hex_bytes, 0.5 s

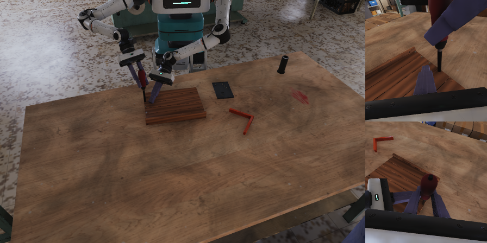R -196 784 1060, 40 71 -57, -82 0 -57, 29. L -162 888 1052, -37 53 -77, -90 -1 43, 0. Base. Camera 1693, 0 70 71, 100 0 0

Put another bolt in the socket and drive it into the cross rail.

80B8097F9800800800FDE800800800800800800FFF800800800
